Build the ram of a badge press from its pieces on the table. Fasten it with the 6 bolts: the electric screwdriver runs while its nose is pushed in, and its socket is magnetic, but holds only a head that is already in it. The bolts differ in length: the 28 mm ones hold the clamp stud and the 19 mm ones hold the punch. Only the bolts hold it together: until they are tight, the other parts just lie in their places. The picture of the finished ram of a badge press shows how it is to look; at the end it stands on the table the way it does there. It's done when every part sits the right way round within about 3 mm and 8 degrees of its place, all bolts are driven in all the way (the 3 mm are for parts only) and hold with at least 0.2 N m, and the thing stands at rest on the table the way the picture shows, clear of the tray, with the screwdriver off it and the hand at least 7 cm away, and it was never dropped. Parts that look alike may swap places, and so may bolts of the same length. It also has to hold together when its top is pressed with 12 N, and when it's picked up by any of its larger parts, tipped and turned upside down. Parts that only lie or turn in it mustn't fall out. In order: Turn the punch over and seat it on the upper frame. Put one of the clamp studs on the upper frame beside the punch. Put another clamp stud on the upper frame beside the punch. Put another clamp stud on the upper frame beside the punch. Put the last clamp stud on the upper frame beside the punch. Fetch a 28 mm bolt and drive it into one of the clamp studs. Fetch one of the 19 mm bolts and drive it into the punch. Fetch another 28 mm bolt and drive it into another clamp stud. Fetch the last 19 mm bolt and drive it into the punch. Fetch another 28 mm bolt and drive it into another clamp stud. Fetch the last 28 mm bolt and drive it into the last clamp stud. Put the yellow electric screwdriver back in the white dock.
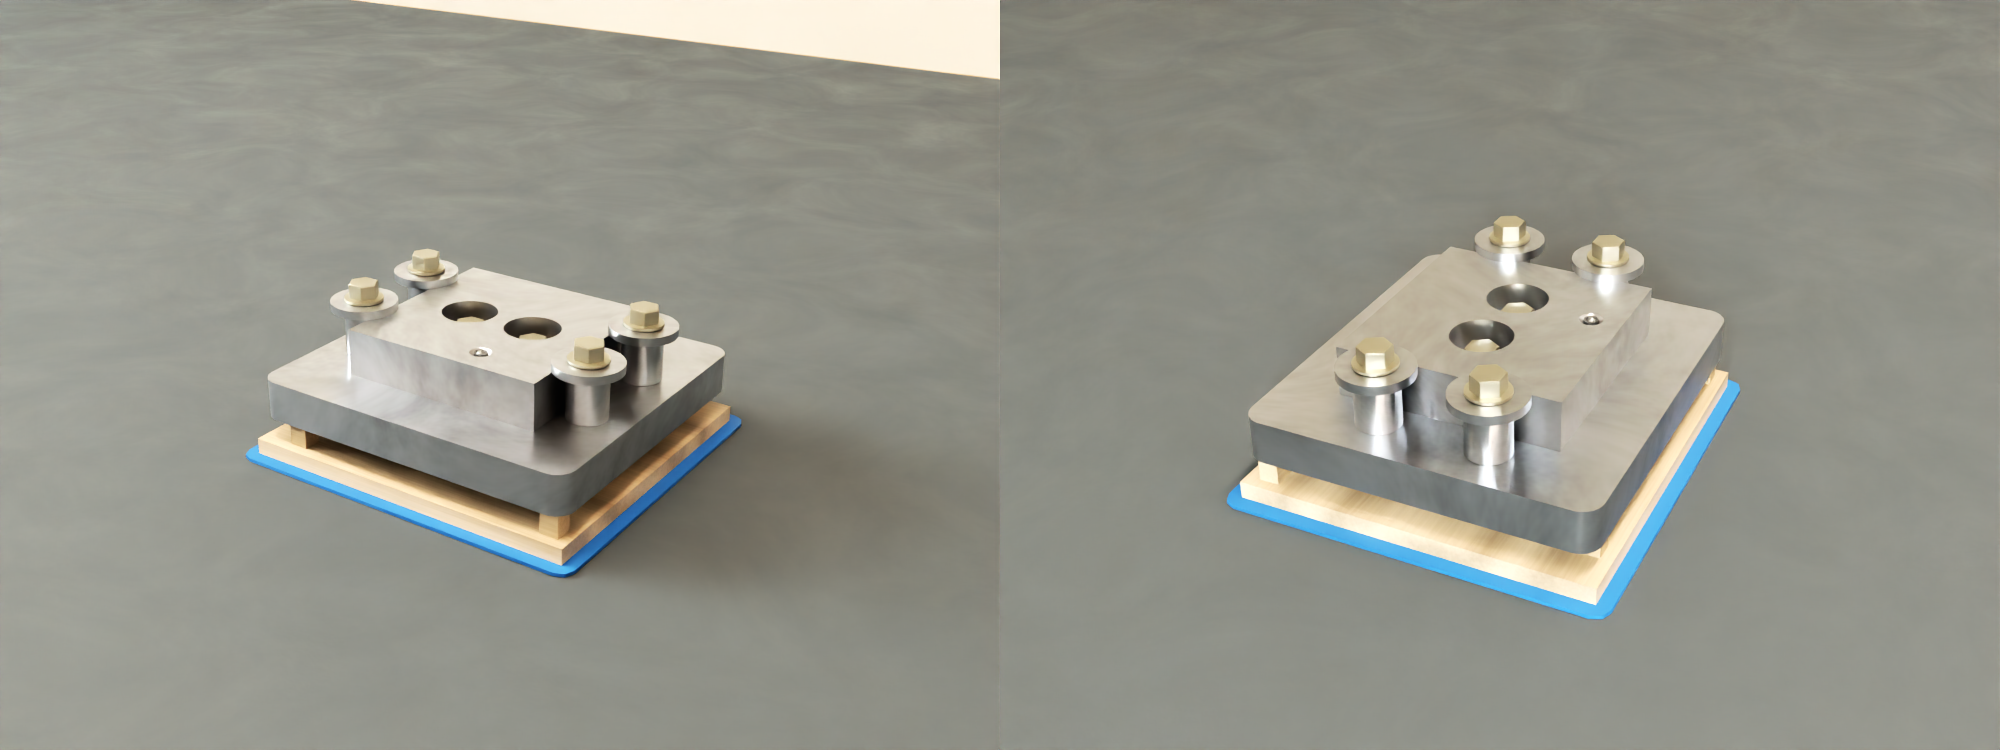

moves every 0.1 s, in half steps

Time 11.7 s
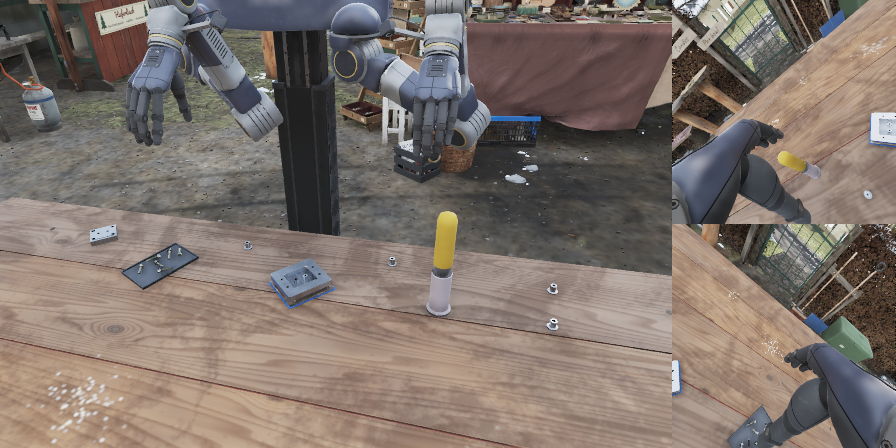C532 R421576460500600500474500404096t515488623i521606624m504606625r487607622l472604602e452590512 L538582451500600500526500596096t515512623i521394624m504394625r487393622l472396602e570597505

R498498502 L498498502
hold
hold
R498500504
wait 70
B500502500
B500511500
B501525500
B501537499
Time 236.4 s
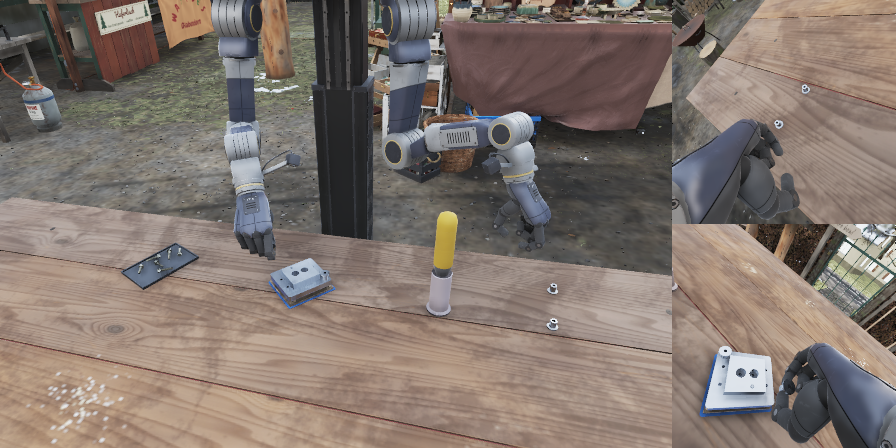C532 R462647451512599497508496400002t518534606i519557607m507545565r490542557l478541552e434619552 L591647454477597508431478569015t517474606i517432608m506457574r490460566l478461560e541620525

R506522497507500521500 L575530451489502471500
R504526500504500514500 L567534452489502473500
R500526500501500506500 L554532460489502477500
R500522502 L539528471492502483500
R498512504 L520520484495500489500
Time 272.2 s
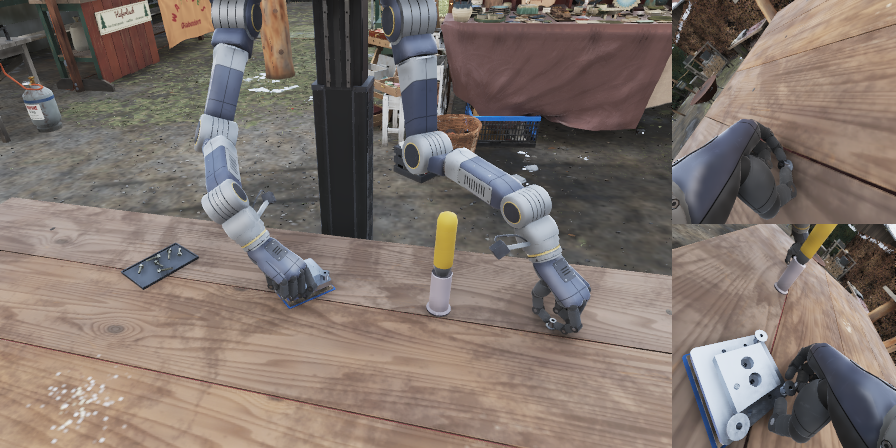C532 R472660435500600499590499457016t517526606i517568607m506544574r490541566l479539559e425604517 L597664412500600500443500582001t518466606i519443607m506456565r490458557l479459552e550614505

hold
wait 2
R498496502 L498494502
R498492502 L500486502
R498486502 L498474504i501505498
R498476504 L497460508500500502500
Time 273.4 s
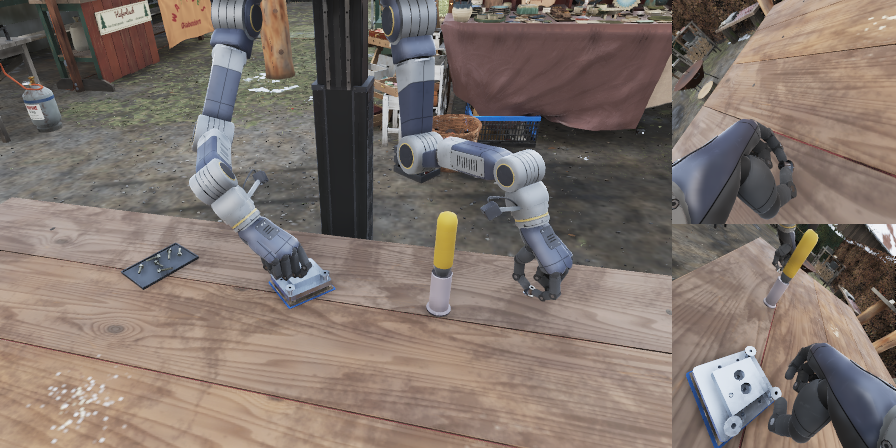C532 R471648436507600501588494454016t517526606i517568607m506544574r490541566l479539559e423605519 L588652422489599505442489581001t518466606i519444608m506456565r490458557l479459552e548616509

R480478520509516471500 L433468562511496525500
R477484525508516469500 L429470561513496527500
R477482525508516467500 L422474557513494527500
R478482521508516467500 L420478554513494527500
R478484519508516467500 L419478552513496529500
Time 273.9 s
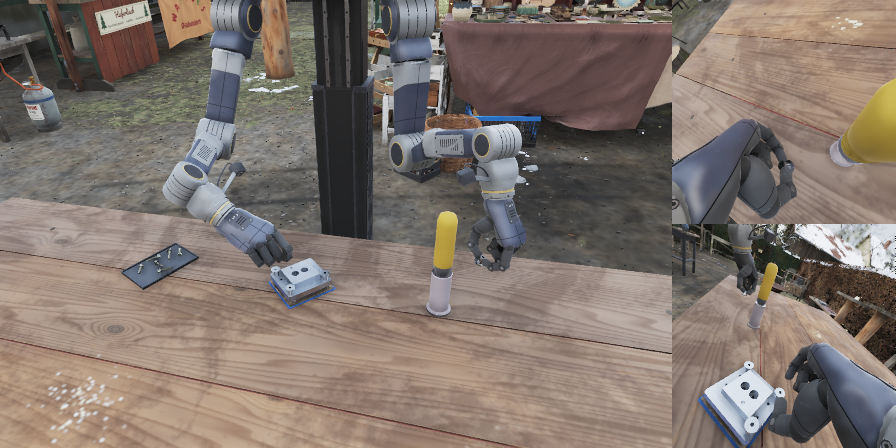C532 R466642442537593505575474440016t517526606i517568607m506544574r490541566l479539559e422610529 L567644437466593514443468576001t518466606i519444608m506456565r490458557l479459552e543618517

R478486519508516467500 L417476548515496528500
R480486522508516467500 L413474546515494528500
R479486525510518467500 L411476545514494531500
R477486525510518467500 L411480545514496531500
R476488523508516469500 L408486541516496530500
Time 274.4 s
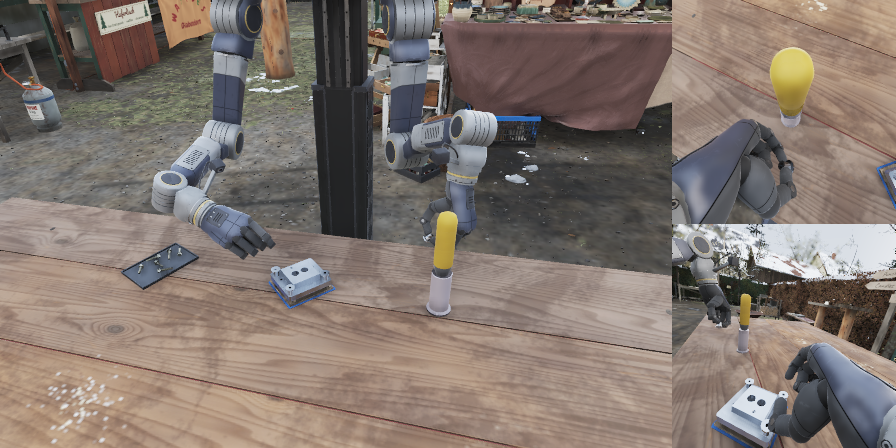C532 R461638448567574503551458425016t517526606i517568607m506544574r490541566l479539559e424615538 L541637451440576523453442567001t518466606i519444608m506456565r490458557l479459552e541619522

R478490523508516469500 L404492537516494530500
R480490522508516467500 L399492534513494529500
R480492522508516467500 L397486530513494529500
R481494524508516467500 L398486526514494531500
R481494524508516467500 L402488523514496531500
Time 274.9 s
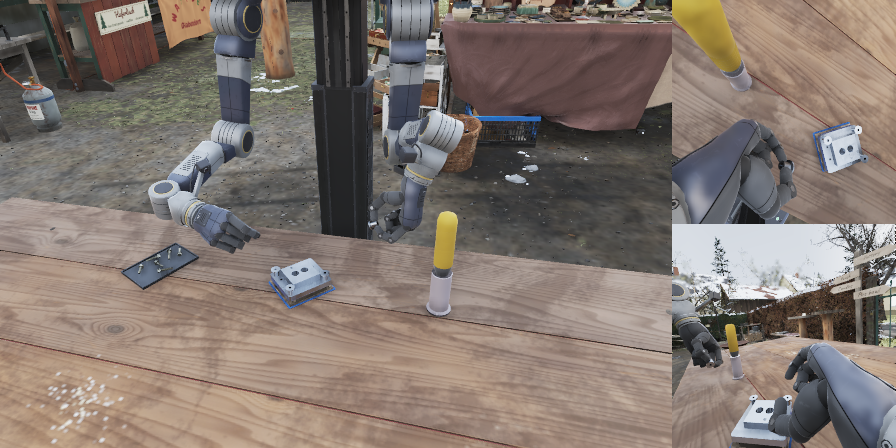C532 R456635453586550496524452416016t517526606i517568607m506544574r490541566l479539559e428618547 L512634459421554528468424556001t518466606i519444608m506456565r490458557l479459552e539620530

R483494524508516467500 L402492521513496529500
R483496524508516467500 L401496517513494529500
R483496526508516467500 L401496514513494529500
R481496526508516467500 L402496509513494529500
R483496524508516469500 L402500505513494529500
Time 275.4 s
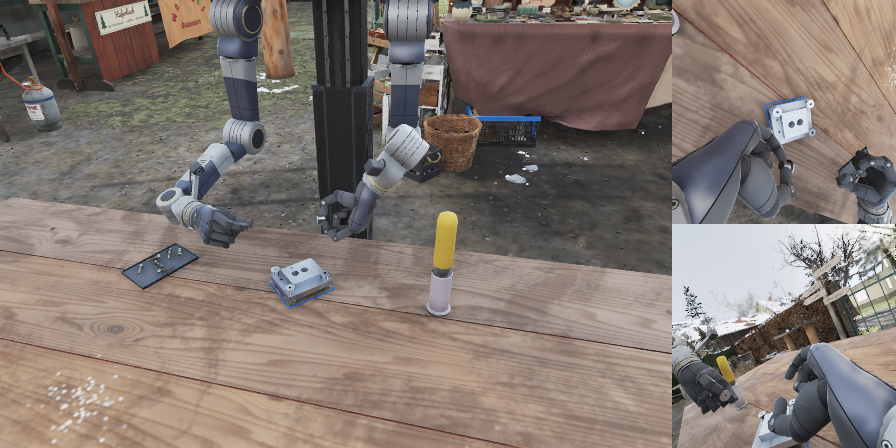C532 R451633459596522485496456410016t517526606i517568607m506544574r490541566l479539559e434620556 L485632463408527529487411544001t518466606i519444608m506456565r490458557l479459552e540620533

R485498524508516469500 L402504501513494529500
R490500521509514471500 L401504495511494527500
R496502519507514475500 L403504493511494525500
R507500511504510481500 L417500496508494521500
R521500504503506488500 L434500502506496515500
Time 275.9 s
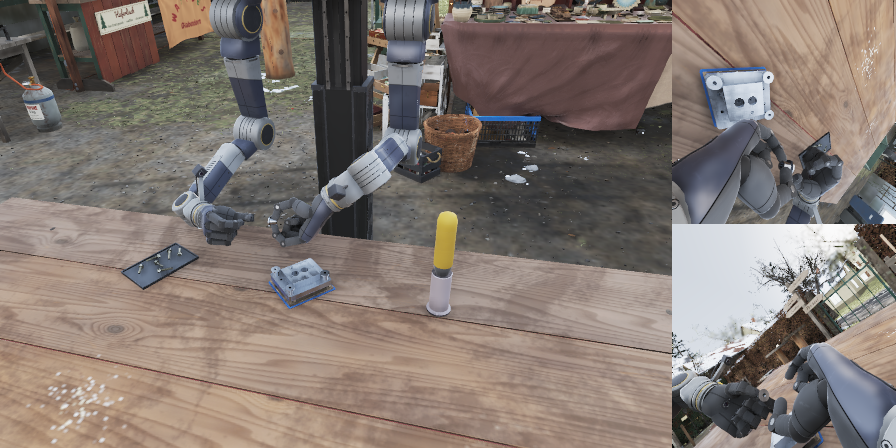C532 R449632463597503474477464409016t517526606i517568607m506544574r490541566l479539559e440620564 L461632462404505527505406534001t518466606i519444608m506456565r490458557l479459552e539620530

R524500497501502494500 L456500503
R520500498 L474500505500498504500
R510498499 L488500503
L496500502
R502498502
hold
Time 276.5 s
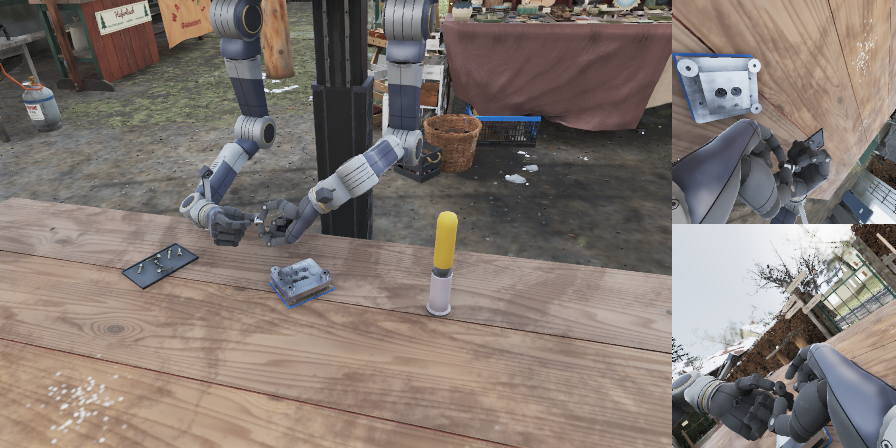C532 R453632462596500473475466409016t517526606i517568607m506544574r490541566l479539559e441620565 L454632462403500526509406533001t518466606i519444608m506456565r490458557l479459552e539620529

hold
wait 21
R504498500
R510498497
R515498494
R517498494
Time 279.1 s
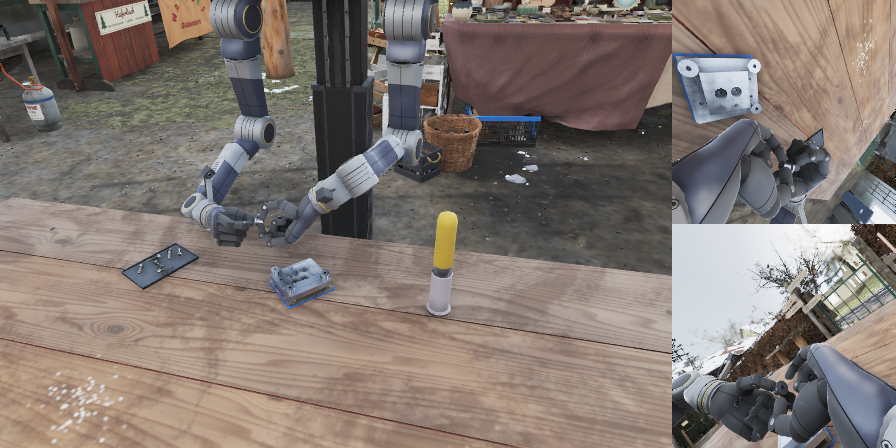C532 R455632461596500473475466409016t517526606i517568607m506544574r490541566l479539559e440620565 L454632462403500526509406533001t518466606i519444608m506456565r490458557l479459552e539620529

R518498496
R516498496
R514500498
R508500501
R504500502
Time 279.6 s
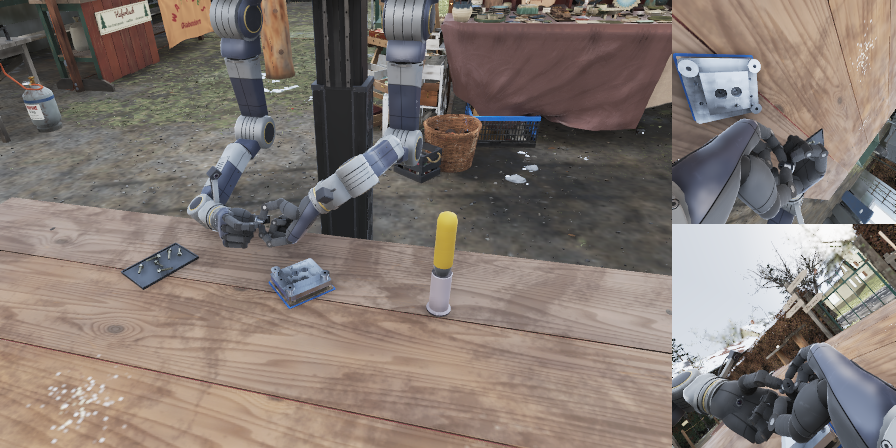C532 R459632460596500473475466409016t517526606i517568607m506544574r490541566l479539559e440620565 L454632462403500526509406533001t518466606i519444608m506456565r490458557l479459552e539620529

hold
Rt500505500i500495500
hold
hold
Ri500496500
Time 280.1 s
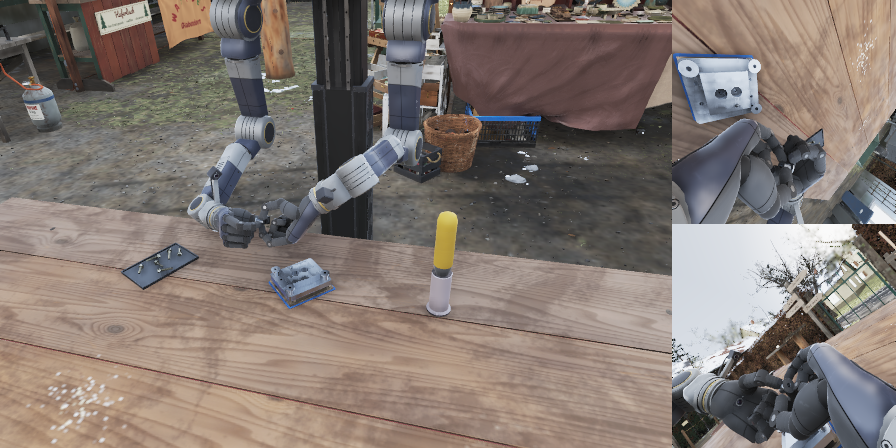C532 R459632460596500473475466409009t517530606i518564608m506544574r490541566l479539559e440620565 L454632462403500526509406533001t518466606i519444608m506456565r490458557l479459552e539620529

hold
Rt500501500i500498500m500500501
Rt500499500i500498499m500499500
Rt501502499i501496498m500500497r500500497l500501498
Rm500500497l501500497
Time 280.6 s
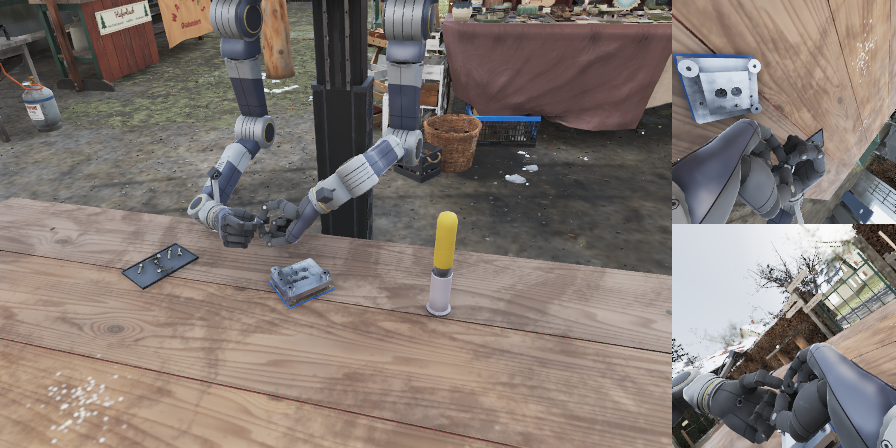C532 R459632460596500473475466409006t518531606i518561607m506543573r490541566l479539559e440620565 L454632462403500526509406533001t518466606i519444608m506456565r490458557l479459552e539620529

Rt500503499m500500497r500500497l501500497
Rt500502500i500498500m500500497r500500497l500500498
Rt500502500i500498500m500500497r500500497l500500498
Ri500497500m500500497l500500498
Rt500502499m500500497r500500497l500501498
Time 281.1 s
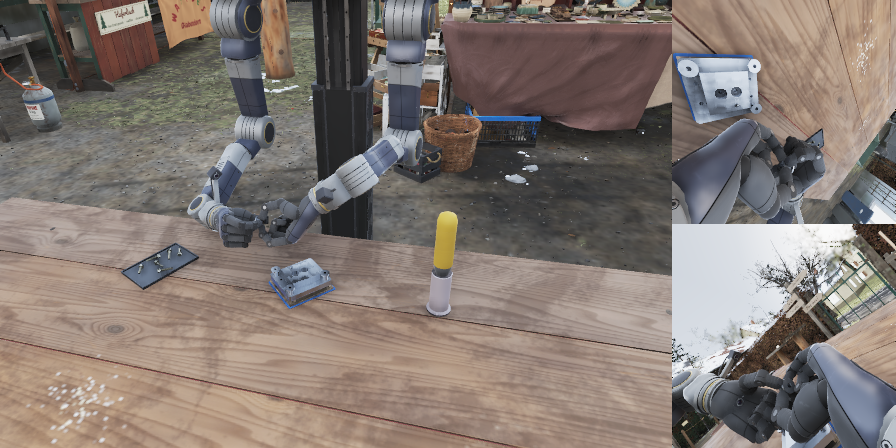C532 R459632460596500473475466409002t518534605i519558607m506543568r490541561l479539555e440620565 L454632462403500526509406533001t518466606i519444608m506456565r490458557l479459552e539620529

Rt500503499i501497499l500501498
Ri501497499m500501498r500501498
Rl500501499
Rt500503499i500496499m500501499r500501499
Rr500501499
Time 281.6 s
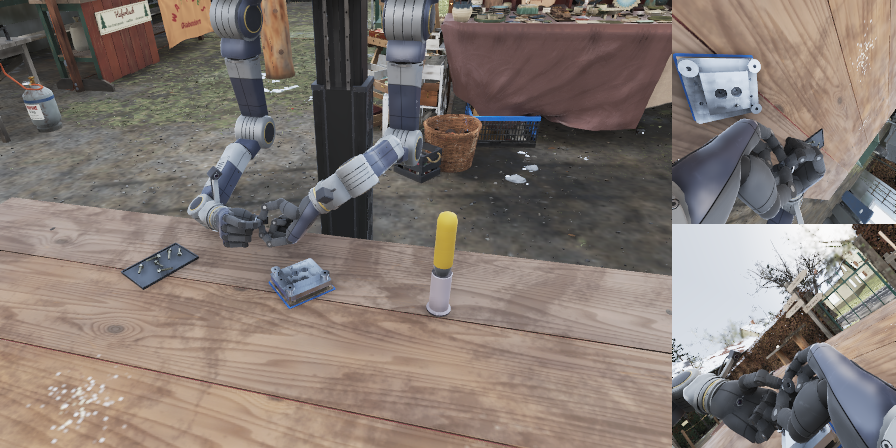C532 R459632460596500473475466409002t518534606i519557607m506544565r490541558l479541552e440620565 L454632462403500526509406533001t518466606i519444608m506456565r490458557l479459552e539620529

hold
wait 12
Ri501496498
Lt500499500i500502499
Rt500503499 Lt500501500i500499500
Lt500502500i500498500
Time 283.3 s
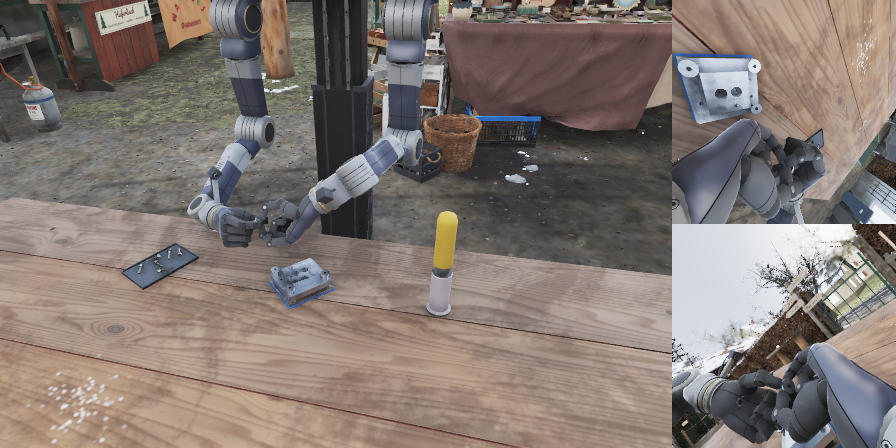C532 R459632460596500473475466409002t518534606i519557607m506545565r490542558l478541552e440620565 L454632462403500526509406533001t518466607i519444608m506456565r490458557l479459552e539620529

Lt500503501i500497500
Lt500502500
Li500498500
L504500502t500504499i499493500m500501505r500500503l500500502
L510500501t500501500i499497500m500500506r500500504l500500503
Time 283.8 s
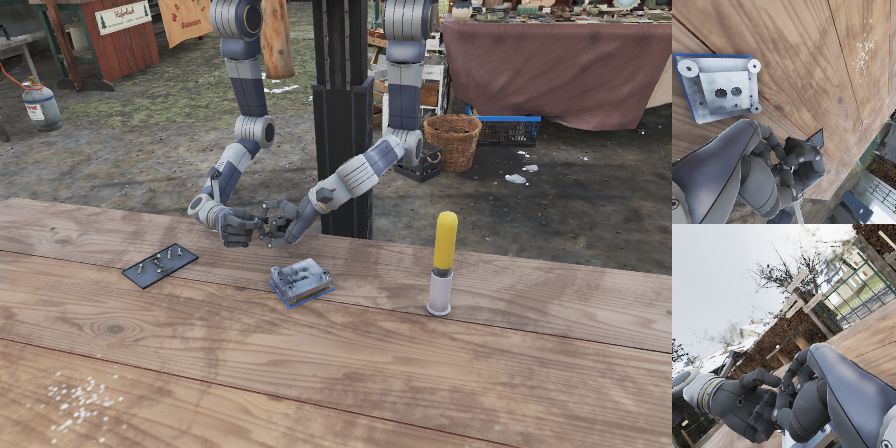C532 R459632460596500473475466409002t518534606i519557607m506545565r490542558l478541552e440620565 L454632462403500526509406533006t518469607i519440608m506456565r490458557l479459552e539620529

R498498502 L522500499t499504500i498493500m500501507r500501503l500500503
R494498503 L534498496m500500505r500501502l500502505
R495498505498498504500 L545494491498502496500r500500502l500502503
R495500505497494510500 L553490486493504493500r500500502l500501503
R498500502492488519500 L556480481489508489500m500500501r500500502
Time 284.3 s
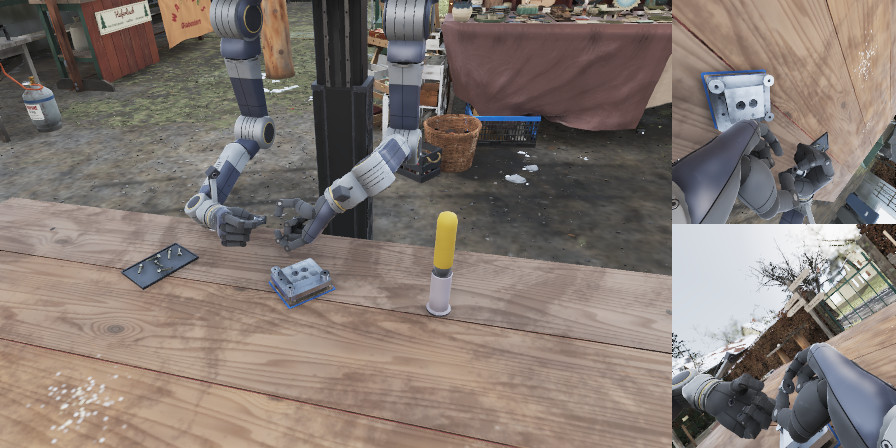C532 R458632461597503475478464409002t518534606i519557607m506545565r490542558l478541552e440620564 L464631460404503527507407535014t517474606i517432608m506457573r490458563l478461558e539620530

R506500499489482529500 L560470479484512482500r500500502
R516502498486476538500 L561460473477516476500
R522502499485474544500t501503499 L563454469475518473500r500501501
R524504499483472546500 L567452468472518471500r500501501
R526506499483472546500 L573452471472520471500r500501502
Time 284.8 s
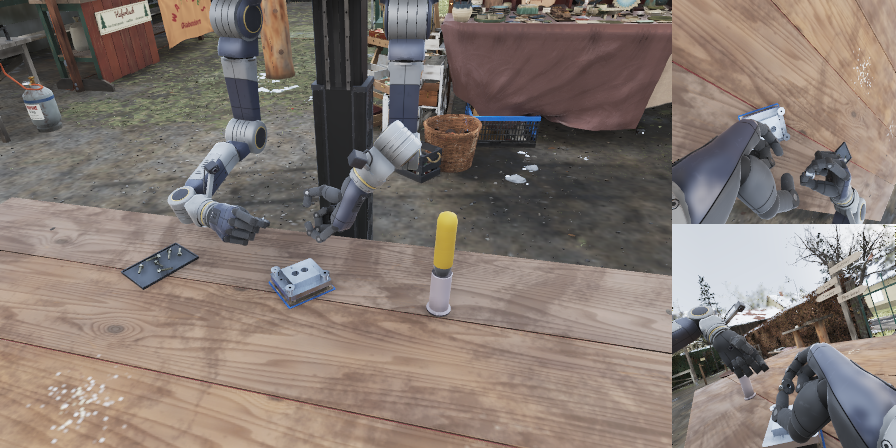C532 R461634461595532492509452413002t518534606i519557607m506545565r490542558l478541552e435620556 L480623454411527536495414551014t517474606i517432608m506457574r490459565l478460559e537618518

R526508499483472546500e472496469 L574456475472520469500
R528508499483472546500 L570460476472520469500r500500501
R526508497483472544500 L567462474472520469500e516482448
R530510499483472544500 L567462474470520469500
R530512501483474546500 L567466474470520469500e539480455
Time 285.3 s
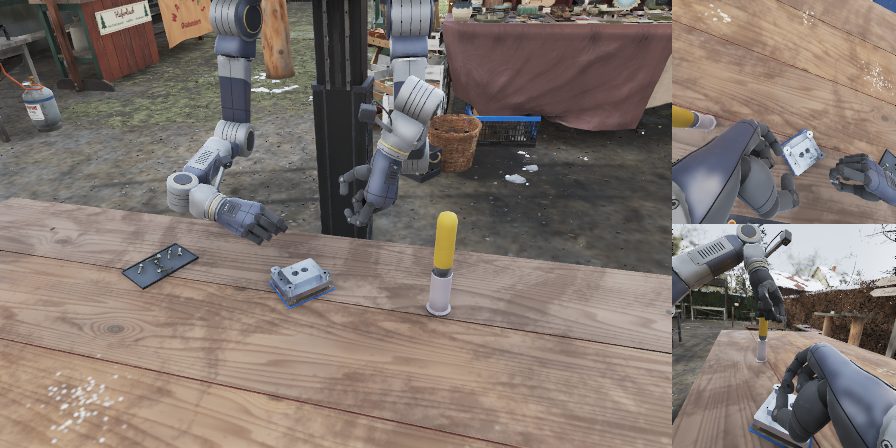C532 R467638460573568507551452429002t518534606i519557607m506545565r490542558l478541552e429618548 L500613446430560539484434573014t517474606i517432608m506457574r490460566l478460559e540614504

R530512501483474546500 L565470474472520469500e554480460
R530510501483472546500 L567472472470520469500
R530514501483472544500 L567474468470522469500t500502500i500499500
R530518501483472544500 L569476468470520467500i500498500
R530520503483474546500 L571478472470520467500
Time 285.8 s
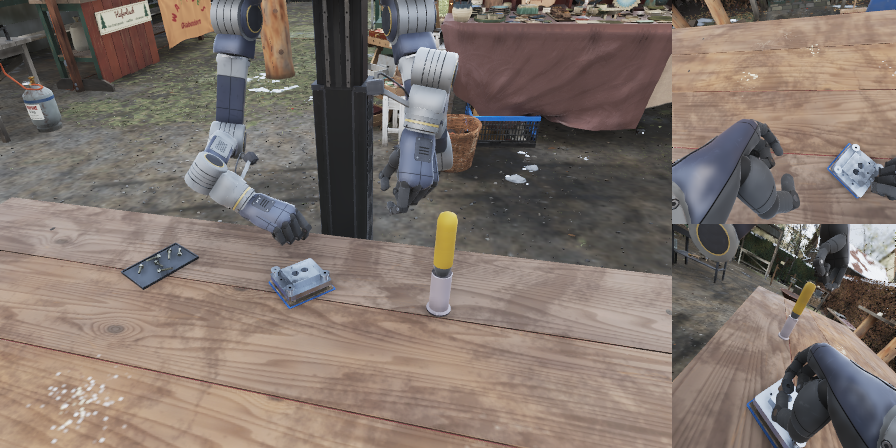C532 R475644460531595507586475456002t518534606i519557607m506545565r490542558l478541552e426616540 L522606436462588527485465592016t517475606i517431608m506457574r490460566l478460559e551609496

R527522505485476542500 L573480473468520467500t499507500i499493500
R523526505488480534500 L575484473468520467500t500503500i500498500e535496508
R517528504491484525500 L570486476472520469500t499508501i499492501
R510530503494490515500 L560490477475518473500t499504503i499496502
R504524502497496506500 L542492483479512478500t498508505i498491506
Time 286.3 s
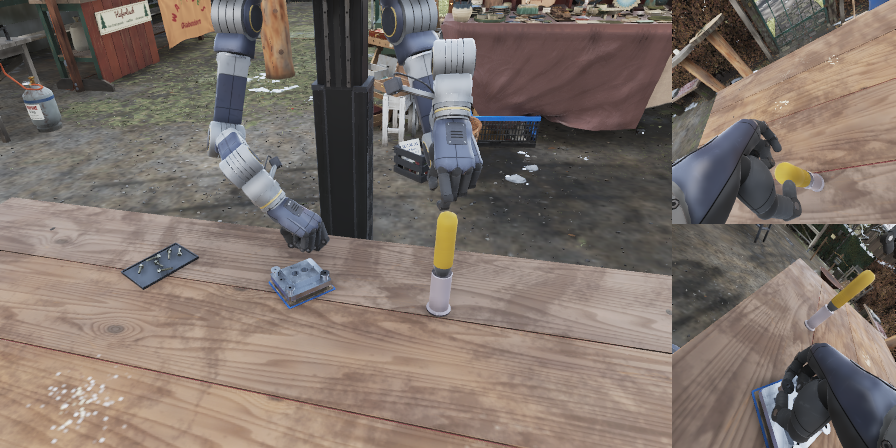C532 R480651460502600500596498473002t518534606i519557607m506545565r490542558l478541552e426614535 L542602428493600506497494600028t516483608i516423609m506457574r490460566l478460559e559609498

R500518502 L527494491486508485500t499507507i499493508
R498508502 L512496499493504493500
L504498502i500498502
hold
Lt500501501
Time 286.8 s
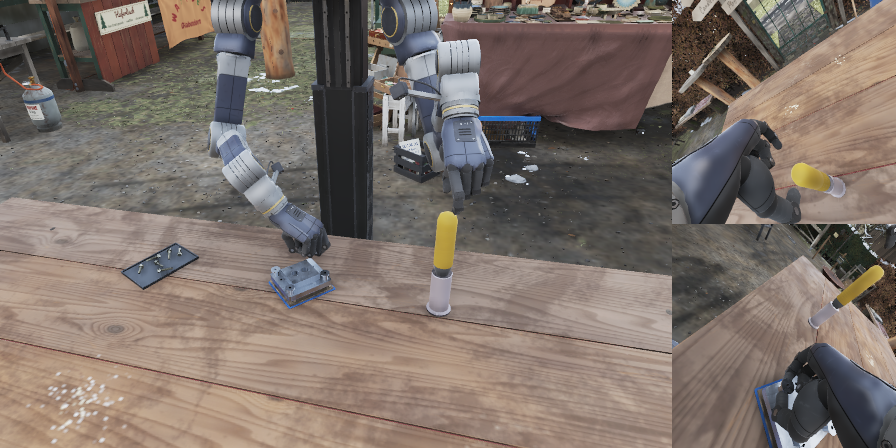C532 R480654460501600500596499473002t518534606i519557607m506545565r490542558l478541552e427614535 L547602426500600499500501600039t515490615i515416616m506457574r490460566l478460559e560609500

hold
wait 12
R500500502
R500504502
R500508502
R502512504
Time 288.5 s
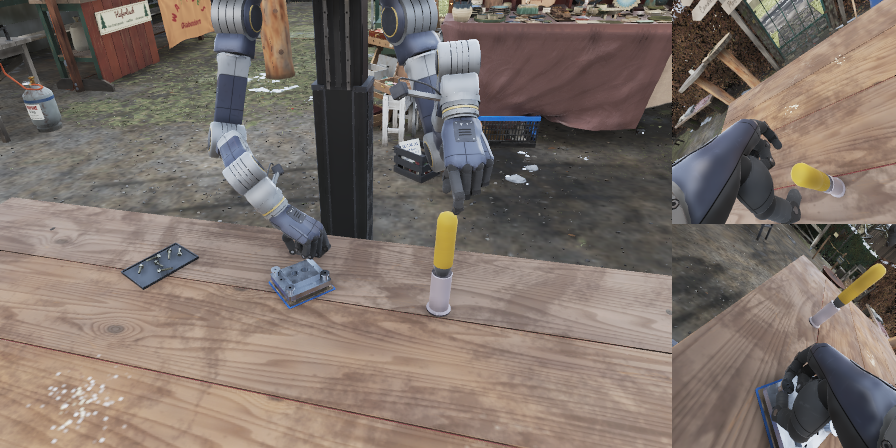C532 R480655460501600500596499473002t518534606i519557607m506545565r490542558l478541552e427614535 L547602426500600500500500600040t515491616i515416616m506457574r490460566l478460559e560609500

R502514504
R500516502
R498514502
R498510502
R500504500t500502499i500498499
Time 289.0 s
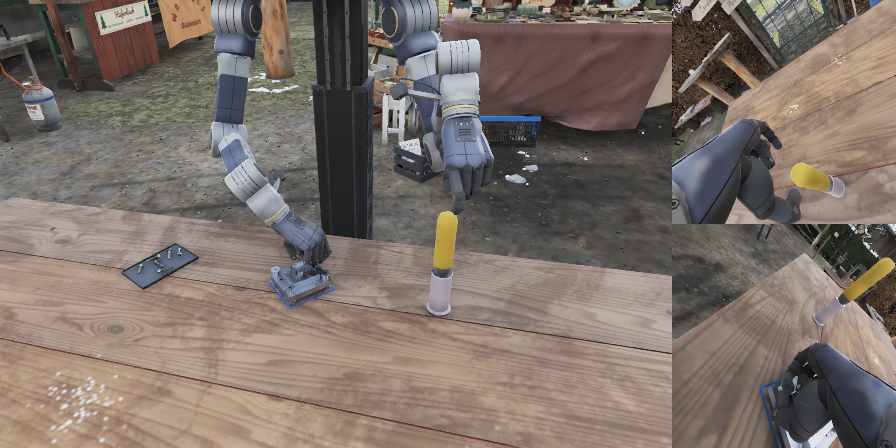C532 R480659460501600500596499473002t518534606i519557607m506545565r490542558l478541552e427615536 L547602426500600500500500600040t515491616i515416616m506457574r490460566l478460559e560609500

Rt500501500i500499500
Rt500499500i500501500
Rt500497501i500502500
Ri500502499
Rt500498500
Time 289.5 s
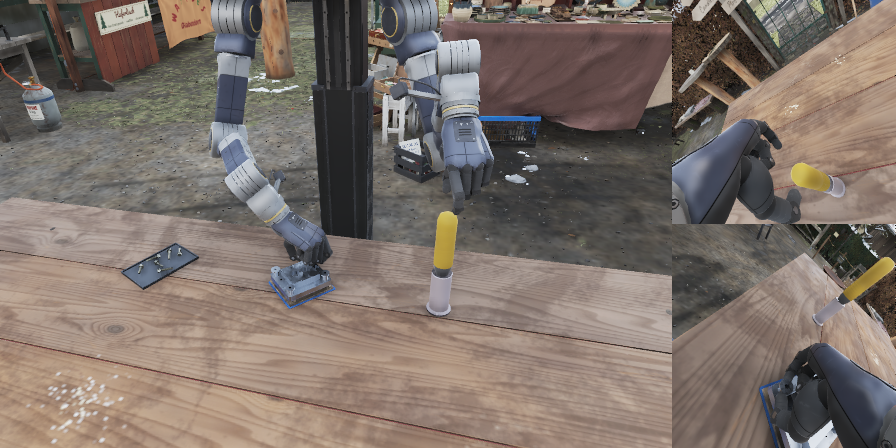C532 R480659460501600500596499473006t518531607i519559607m506545565r490542558l478541552e427614535 L547602426500600500500500600040t515491616i515416616m506457574r490460566l478460559e560609500

Rt500496500i500505500
Rt499493500i499509500m500499505r500500503l500500502
Rt499495501m500500506r500499504l500500503
Rt499498499i499505500m500500506r500499503l500499504
Rt500500499m500500505r500500502l500500503
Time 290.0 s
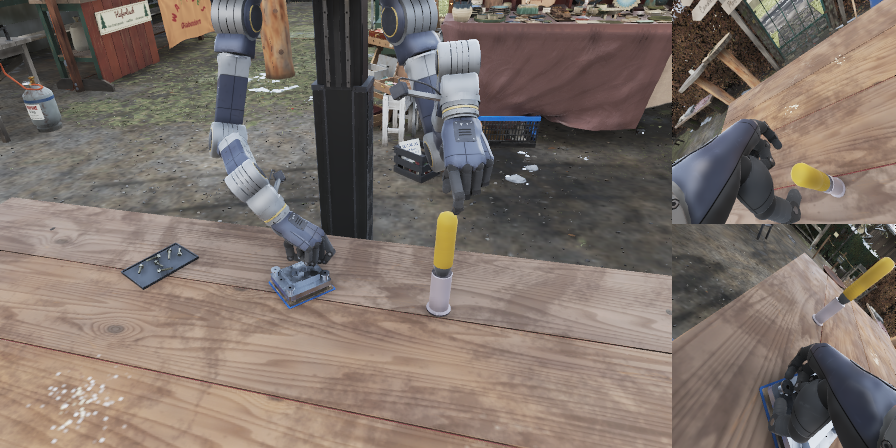C532 R480659460501600500596499473016t517525607i518568607m506544571r490541561l478541556e427614535 L547602426500600500500500600040t515491616i515416616m506457574r490460566l478460559e560609500

Rr500500502l501498503
Rl501499503
Rm500500501r500500502
Rr500500502
hold
Rr500499502
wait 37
R498496502
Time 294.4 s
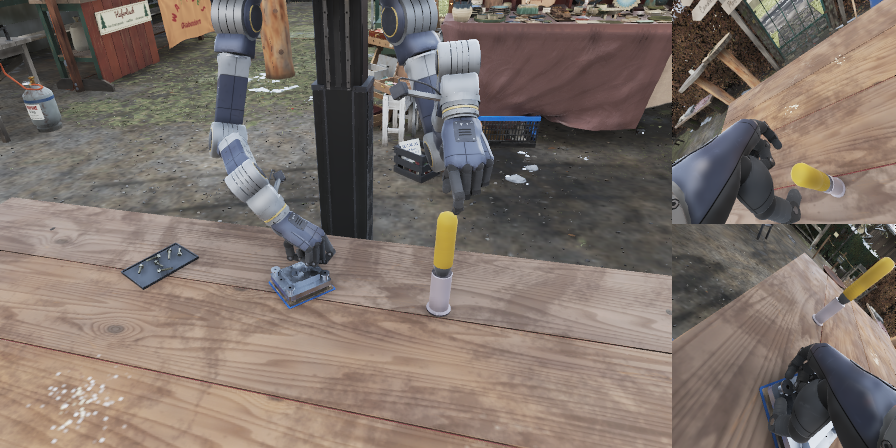C532 R480659460501600500596499473016t517525606i517568607m506544574r490540566l479540559e427614535 L547602426500600500500500600040t515491616i515416616m506457574r490460566l478460559e560609500

R500492504
R500484504
R498476504
R492468503500502500500
R486462504500506500500
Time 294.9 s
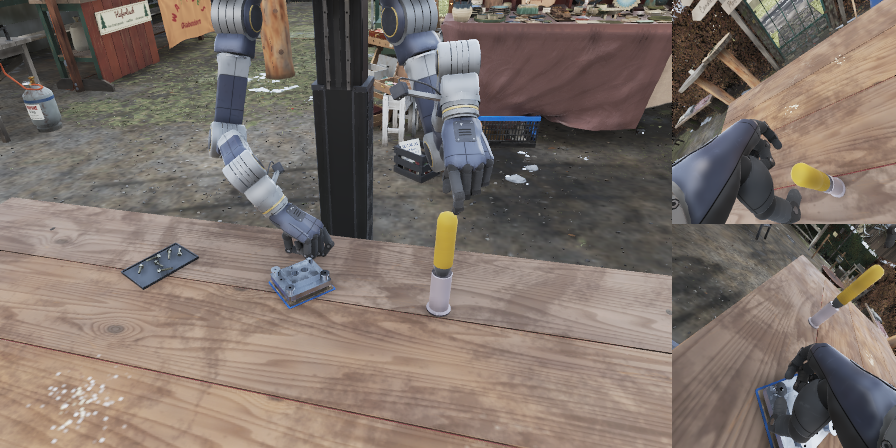C532 R479653461501600500596499472016t517525606i517568607m506544574r490540566l479540559e427614536 L547602426500600500500500600040t515491616i515416616m506457574r490460566l478460559e560609500

R471462507500514500500
R451464512500522500500
R429470512500532500500
R413476514500542500500
R407480517502546500500
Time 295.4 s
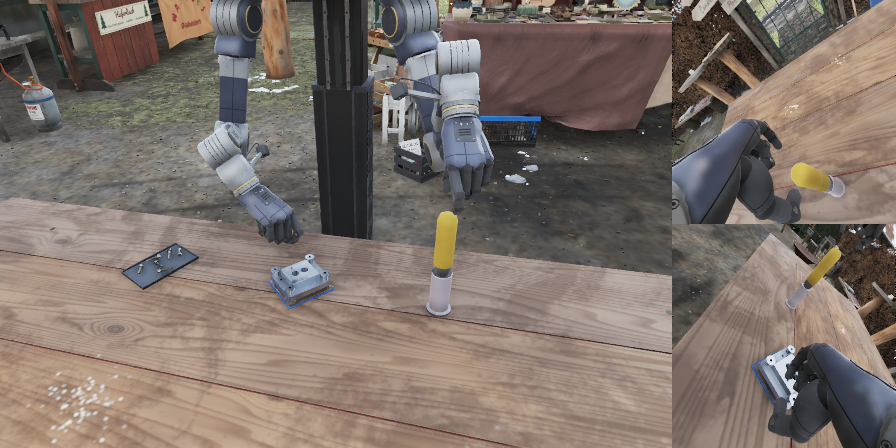C532 R465646463501600499586499450016t517525606i517568607m506544574r490540566l479540559e427617546 L547602426500600500500500600040t515491616i515416616m506457574r490460566l478460559e560609500

R406484519502546502500
R406488519500546502500
R402492519500548502500
R402496519500548502500
R401496517500546500500
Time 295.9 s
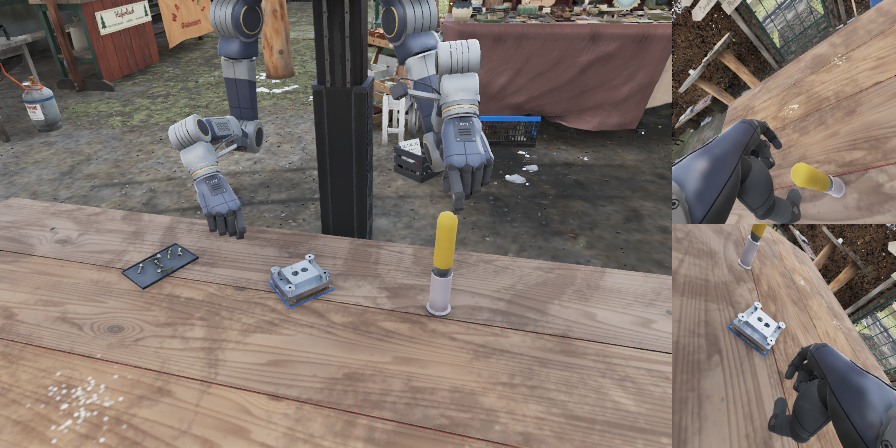C532 R436643468501600499552499415016t517525606i517568607m506544574r490540566l479540559e433620558 L546602426500600500500500600040t515491616i515416616m506457574r490460566l478460559e560609500

R401498515502546500500
R401500515502548502500
R401502517500548502500
R400504522500546502500
R402506521500546500500
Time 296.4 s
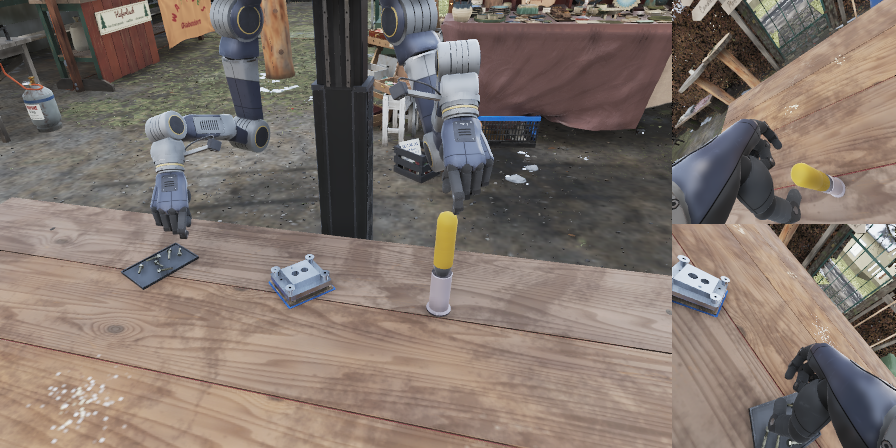C532 R408643473500600500510500401016t517525606i517568607m506544574r490540566l479540559e436620561 L546602426500600500500500600040t515491616i515416616m506457574r490460566l478460559e560609500

R405508517500548500500
R405512517500548502500
R404516521500546502500
R412518518500542502500
R425516513500536502500
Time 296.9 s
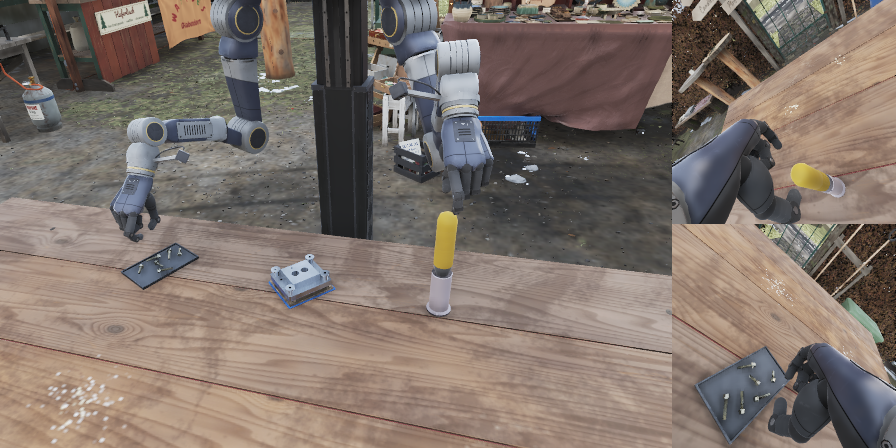C532 R385647477500600500471500404016t517525606i517568607m506544574r490540566l479540559e435620560 L546602426500600500500500600040t515491616i515416616m506457574r490460566l478460559e560609500

R444512506500528500500
R464508504500518500500
R482504504500508502500
hold
hold
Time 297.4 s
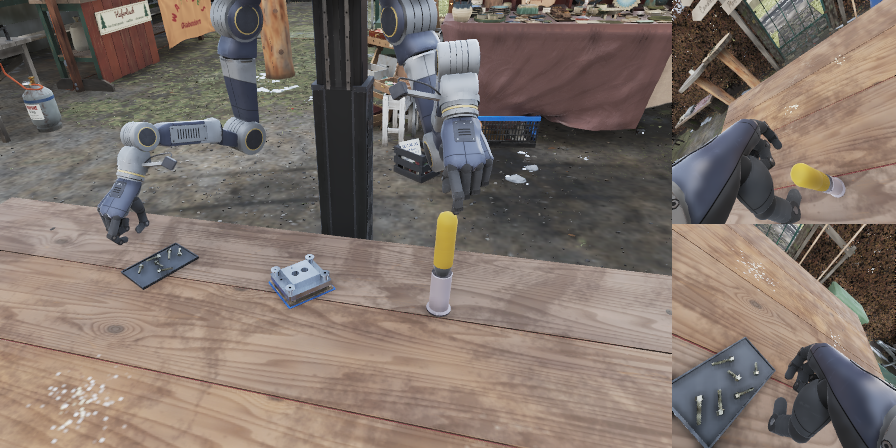C532 R377649478500600500458500409016t517525606i517568607m506544574r490540566l479540559e434620558 L546602426500600500500500600040t515491616i515416616m506457574r490460566l478460559e560609500

hold
hold
hold
hold
R500498502
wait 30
Li500499501
Lt500504504i501494505m499499510
Lt501511507i504487508m498492529
Lt497516507i505482506m499466546
Lt500516504i506487503m500445539
